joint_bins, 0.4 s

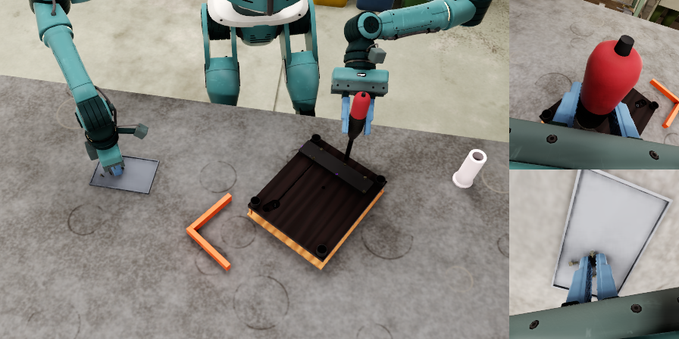R joints 107 63 -124 90 -82 72 -83, 471 -405 775, 0 0 -100, 96 28 0, 8. L joints 90 47 -81 120 -140 71 68, 558 132 980, 85 -16 -50, -18 -98 0, 34. Torso joints 263. Base. Camera 1181 -144 1830, -54 6 -84, 10 100 0

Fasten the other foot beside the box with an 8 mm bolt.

128 128 128 128 128 128 128 1 128 128 128 128 128 128 128 23 128 128 128 128
